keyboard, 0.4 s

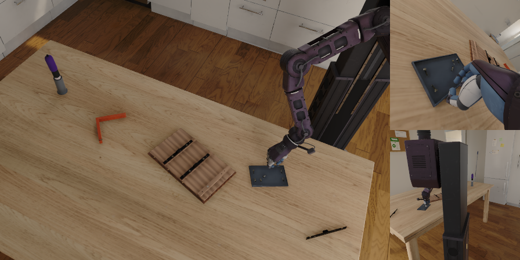R 394 1186 759, 0 100 0, -88 0 -48, 5, tips 15 27 91, 15 52 92, 5 37 62, -8 34 55, -18 33 50. Base. Camera 1208, 4 79 62, 100 -6 0

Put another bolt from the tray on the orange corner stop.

> a13 r31 s9 e7 j1 x5 thumb 1 11 -6 index 2 -10 -6 middle 0 -1 -4 ring 0 0 -3 little 0 0 -2
